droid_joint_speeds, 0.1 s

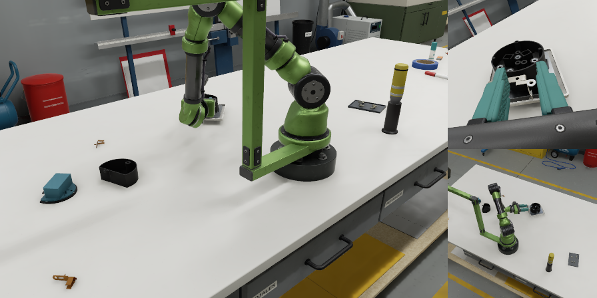R joints -53 43 -15 131 -114 81 -28, 381 31 845, 69 -70 -19, -71 -70 -4, 34. Camera -573 751 1269, 69 -58 -44, -65 -76 -2

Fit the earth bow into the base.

[0.36, -0.59, 0.26, -0.23, 0.72, -0.43, -0.19, 0.53]
